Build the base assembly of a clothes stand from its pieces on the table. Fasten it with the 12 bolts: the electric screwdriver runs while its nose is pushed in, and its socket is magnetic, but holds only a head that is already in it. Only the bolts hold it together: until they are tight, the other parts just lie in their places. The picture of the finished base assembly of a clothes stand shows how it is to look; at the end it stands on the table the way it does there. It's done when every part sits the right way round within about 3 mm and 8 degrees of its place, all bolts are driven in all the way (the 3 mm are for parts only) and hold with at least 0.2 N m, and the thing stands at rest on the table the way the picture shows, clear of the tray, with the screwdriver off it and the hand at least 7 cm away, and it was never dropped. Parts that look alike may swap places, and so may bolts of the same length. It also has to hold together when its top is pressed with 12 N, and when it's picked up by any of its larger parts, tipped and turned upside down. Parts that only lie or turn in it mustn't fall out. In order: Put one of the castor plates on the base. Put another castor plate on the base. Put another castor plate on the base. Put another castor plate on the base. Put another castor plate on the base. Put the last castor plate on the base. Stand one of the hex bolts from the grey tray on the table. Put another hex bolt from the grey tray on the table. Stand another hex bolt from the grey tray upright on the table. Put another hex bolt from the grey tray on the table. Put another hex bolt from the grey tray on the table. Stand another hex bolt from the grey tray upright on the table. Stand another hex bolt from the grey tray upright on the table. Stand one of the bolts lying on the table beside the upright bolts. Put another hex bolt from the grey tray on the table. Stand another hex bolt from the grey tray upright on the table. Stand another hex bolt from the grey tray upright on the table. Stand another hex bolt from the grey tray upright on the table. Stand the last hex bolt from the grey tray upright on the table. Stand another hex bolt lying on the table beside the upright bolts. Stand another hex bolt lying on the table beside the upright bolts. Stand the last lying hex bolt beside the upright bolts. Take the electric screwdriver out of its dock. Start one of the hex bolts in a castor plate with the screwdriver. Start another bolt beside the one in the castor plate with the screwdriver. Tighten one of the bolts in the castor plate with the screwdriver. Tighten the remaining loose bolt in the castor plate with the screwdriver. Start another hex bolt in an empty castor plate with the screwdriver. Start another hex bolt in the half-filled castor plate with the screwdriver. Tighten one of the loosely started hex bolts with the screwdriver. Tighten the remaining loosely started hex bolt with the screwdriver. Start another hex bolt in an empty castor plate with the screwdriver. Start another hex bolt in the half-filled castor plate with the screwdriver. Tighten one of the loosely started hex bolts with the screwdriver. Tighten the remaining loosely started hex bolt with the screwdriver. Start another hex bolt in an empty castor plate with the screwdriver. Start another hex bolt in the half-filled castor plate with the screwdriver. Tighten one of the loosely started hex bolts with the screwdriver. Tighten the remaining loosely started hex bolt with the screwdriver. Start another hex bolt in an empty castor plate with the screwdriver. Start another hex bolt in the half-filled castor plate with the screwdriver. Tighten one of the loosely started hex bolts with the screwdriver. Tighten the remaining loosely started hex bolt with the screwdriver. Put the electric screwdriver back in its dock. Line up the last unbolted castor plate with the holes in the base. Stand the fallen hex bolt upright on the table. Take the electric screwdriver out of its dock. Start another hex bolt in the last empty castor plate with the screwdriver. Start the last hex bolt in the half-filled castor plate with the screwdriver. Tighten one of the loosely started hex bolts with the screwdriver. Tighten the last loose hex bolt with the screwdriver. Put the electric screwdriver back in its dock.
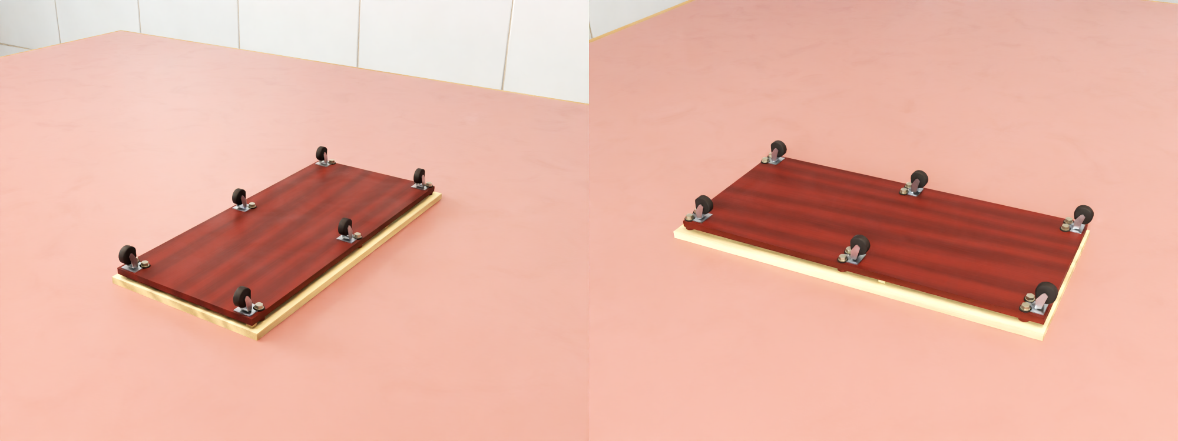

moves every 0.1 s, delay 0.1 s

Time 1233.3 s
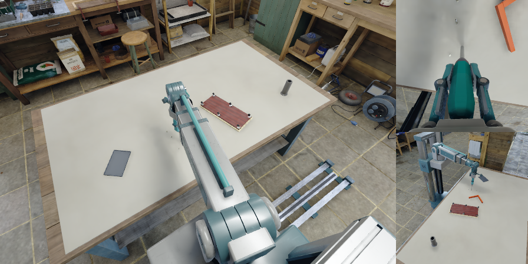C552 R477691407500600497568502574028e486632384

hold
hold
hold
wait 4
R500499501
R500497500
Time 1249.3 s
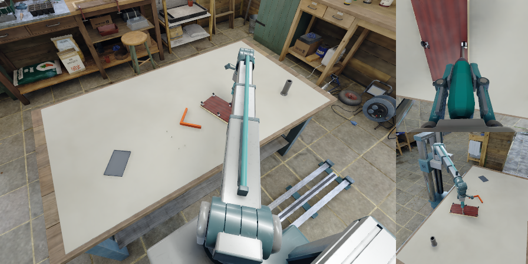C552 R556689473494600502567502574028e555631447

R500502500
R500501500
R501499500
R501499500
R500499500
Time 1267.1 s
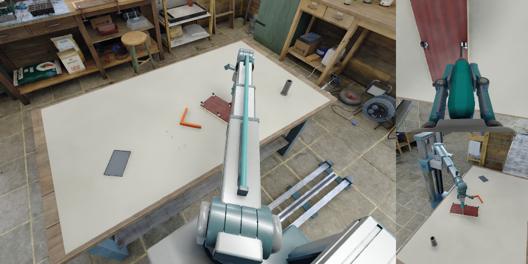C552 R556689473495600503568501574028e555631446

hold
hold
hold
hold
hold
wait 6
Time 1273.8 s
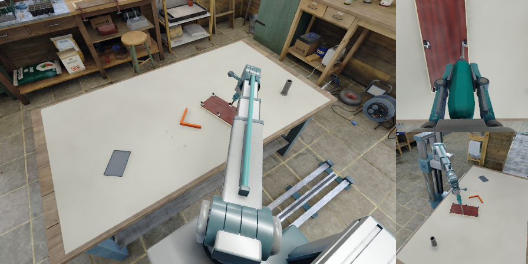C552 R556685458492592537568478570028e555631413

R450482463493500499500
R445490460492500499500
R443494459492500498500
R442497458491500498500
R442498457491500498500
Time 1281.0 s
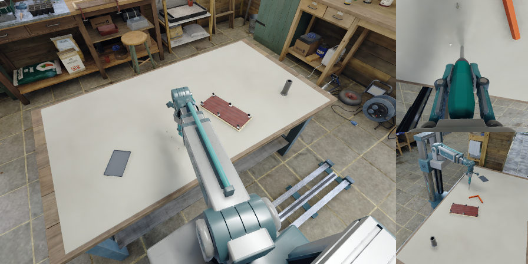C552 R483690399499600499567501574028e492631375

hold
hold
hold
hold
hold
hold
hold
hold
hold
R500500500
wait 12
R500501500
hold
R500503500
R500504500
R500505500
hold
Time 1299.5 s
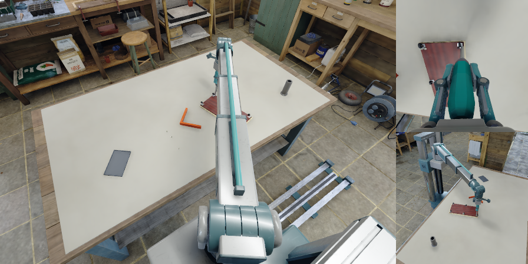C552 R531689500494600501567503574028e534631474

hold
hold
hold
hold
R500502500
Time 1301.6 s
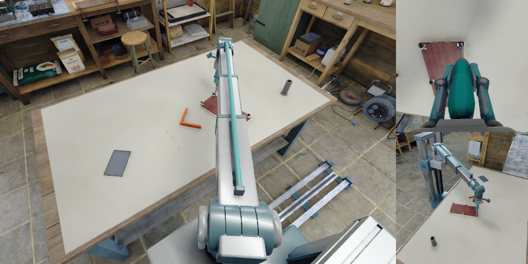C552 R532688499494600502567503574028e534630473

R507501499501500506500
R511501502498499510500
R513502503497499512500
R514502503497499513500
R515502501499500514500
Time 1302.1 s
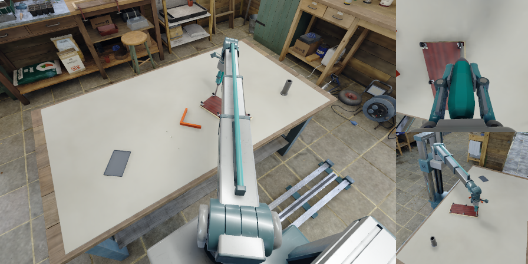C552 R535688499483599501566510574028e541631473

R515503499501500514500
R515504498501500514500
R513504498501500513500
R511503498501500511500
R508502499501500508500
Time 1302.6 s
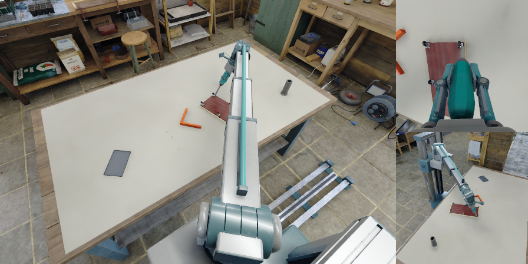C552 R541690499465594502563522574028e555634473

R505501499
R503500500500499503500
R502498500
R502497500
R502495500
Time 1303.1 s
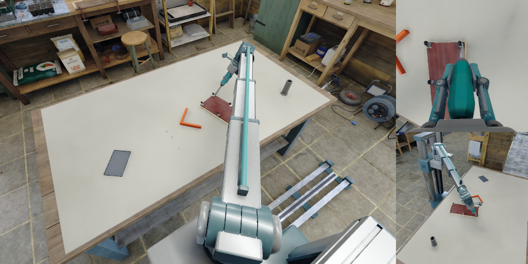C552 R543690499460592502562525575028e561636472

hold
hold
hold
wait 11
R500496499
R502486497
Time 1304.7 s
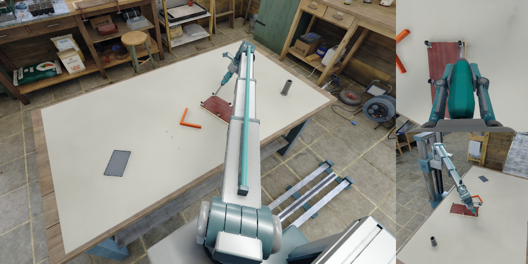C552 R543689499460592502561525575028e562636473

R500476492500500499500
R492469481500500498500
R481469469500500497500
R471475457500500496500
R465484449499501495500
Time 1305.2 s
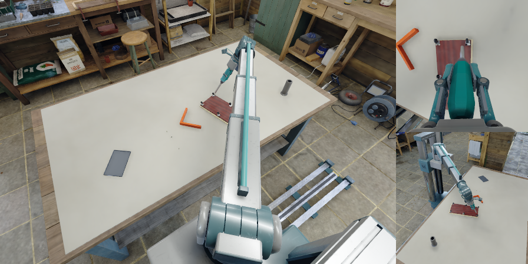C552 R540680493462592502562524575028e559628468

R462491446499501494500
R459495444499500494500
R459497443499500494500
R459498442499500494500
R460499442499500493500
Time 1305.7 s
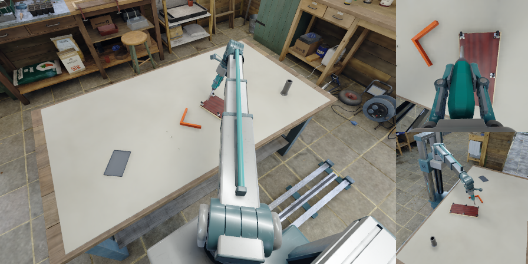C552 R525677471470595502564519574028e542623447

R459500443499500493500
R460499443499500493500
R460499443499500493500
R460499442499500493500
R460499442499500493500
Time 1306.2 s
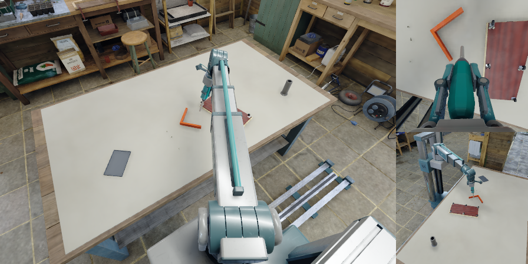C552 R509677449479598501566513574028e524622425

R460500442499500493500
R460500443499500493500
R460501444498500493500
R460502445498500493500
R460503446499500494500
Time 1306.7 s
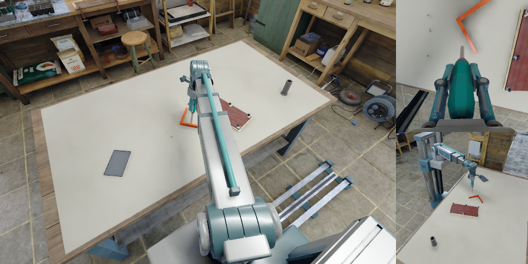C552 R494677426489599500567508574028e506621403

R461504446499500494500
R462505446499500495500
R465508448499500495500
R469513455499500496500
R475518463499500497500
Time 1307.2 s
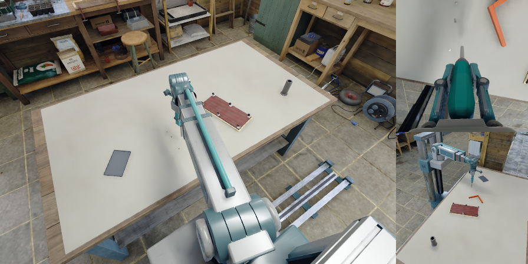C552 R479680405498600499568502574028e490623384

R483522474499500498500
R490521483
R495514491
R498507496
hold
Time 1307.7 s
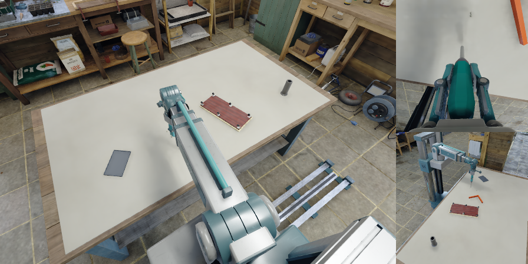C552 R473687396500600498568501574028e483629374

hold
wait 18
R500500499500500499500
R502503497
R505505495
R505506494500500499500
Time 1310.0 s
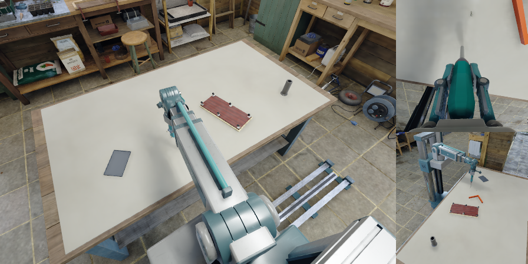C552 R473688396501600498568501574028e483630374

hold
hold
R501500499
hold
hold
R500499500
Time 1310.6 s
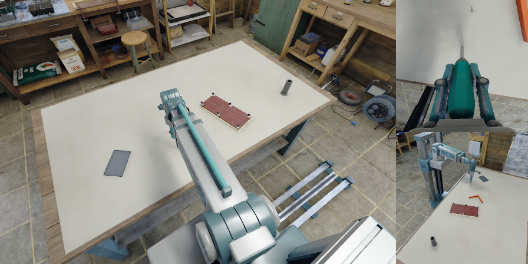C552 R475690394502600498568500574028e484631372

hold
hold
hold
hold
R500501500
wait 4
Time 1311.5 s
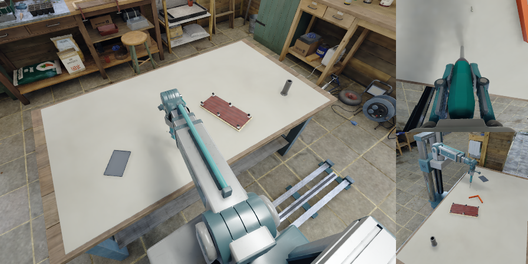C552 R475690394502600498568500574028e484631372

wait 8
R500500500
R500501500
R500503500
R500505500
R500506500
hold
hold
hold
hold
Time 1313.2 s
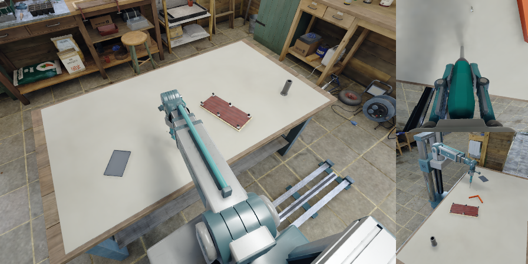C552 R474691394502600498568500574028e483632372

hold
hold
R500500500
R500498500
hold
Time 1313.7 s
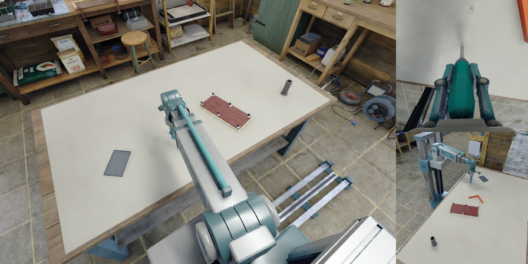C552 R474691394502600498568500574028e484632372

hold
hold
hold
hold
hold
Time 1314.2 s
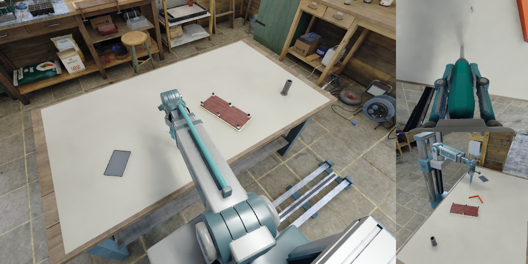C552 R474690394502600498568500574028e484632372

hold
hold
hold
hold
hold
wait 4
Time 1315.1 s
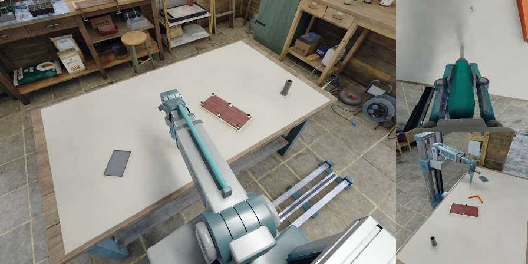C552 R474690394502600498568500574028e484632372

hold
hold
hold
R500499500
R500497500
R500494500
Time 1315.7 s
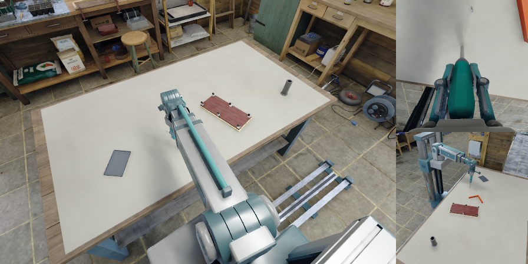C552 R474690394502600498568500574028e484632372

R500489501
R501481502
R503472505
R507462513
R513458524
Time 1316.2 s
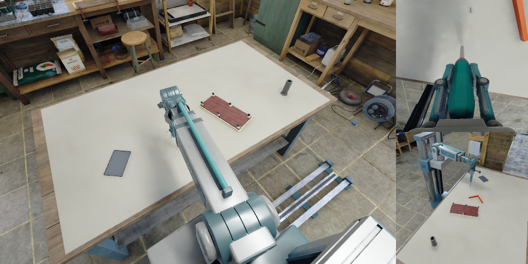C552 R475686395502600498568500574028e484628373

R522463538501500501500
R529473549
R533482557
R533488560
R533492562501500500500
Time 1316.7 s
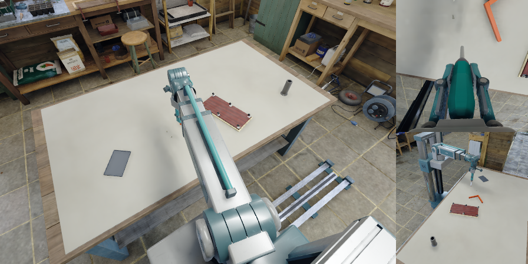C552 R483673409500600498568501574028e490617386

R534495562502500501500
R534496563
R534496563
R535496562501500501500
R535496562501500501500
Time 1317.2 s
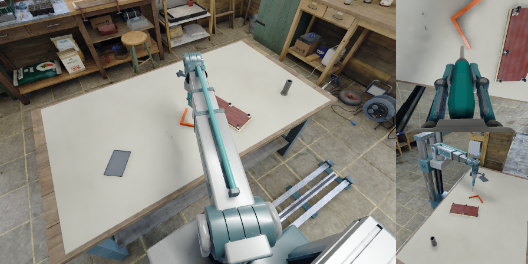C552 R496670434499600500568501574028e501615409

R535497563
R534499563502500501500
R534501563
R534503562
R533503563501500501500
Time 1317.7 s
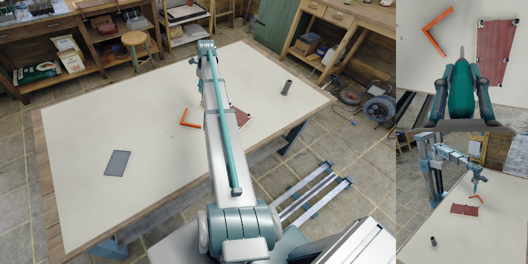C552 R509670458497600501568501574028e513615433

R531504563501500501500
R531505563
R529507559501500501500
R527512552
R522517542
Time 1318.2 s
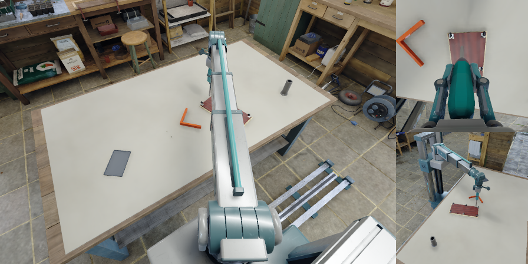C552 R521672483496600502568502574028e524616457

R517522530501500500500
R512521519
R507515510
hold
hold
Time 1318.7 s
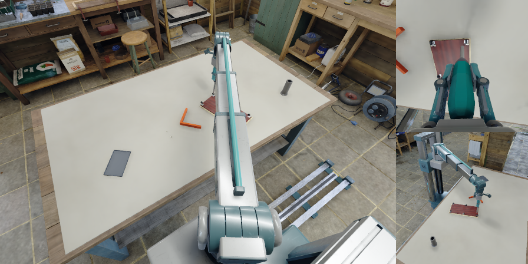C552 R528680495495600502567501574028e530623469

hold
hold
hold
hold
hold
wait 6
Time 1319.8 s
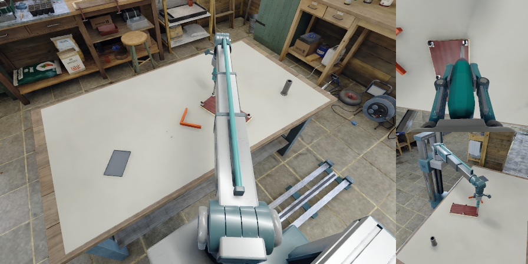C552 R528681496496600503567501574028e530624469

hold
hold
hold
hold
hold
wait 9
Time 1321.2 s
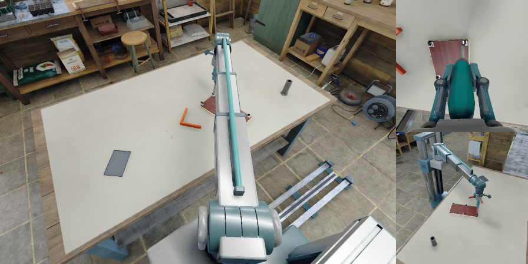C552 R528681496496600503567501574028e530624469

hold
hold
hold
hold
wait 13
R501503501
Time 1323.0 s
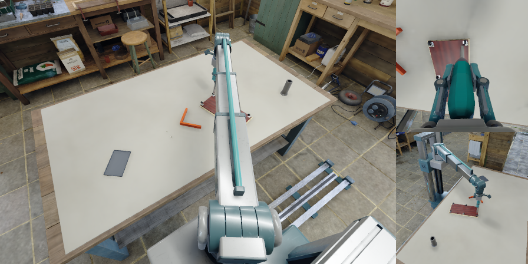C552 R528681496496600503567501574028e530624469

R502511502
R504518503499500500500
R503517503
hold
hold
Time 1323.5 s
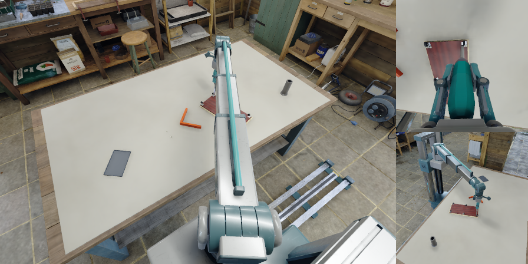C552 R529686497496600502567502574028e531628470

hold
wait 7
R500499499501500500500
R499499498502500499500
R499499497
hold
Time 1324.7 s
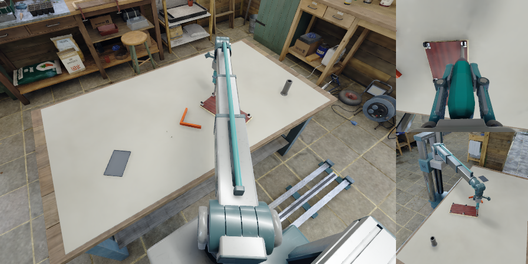C552 R529686496496600503567501574028e531628470

hold
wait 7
R500501500
R500503500
R500506500
R500507500
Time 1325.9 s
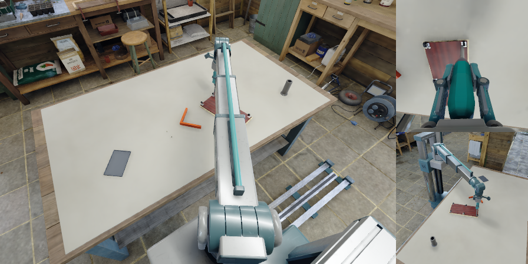C552 R529686496496600503567500574028e530629469

R500506500
R500499500
hold
hold
hold
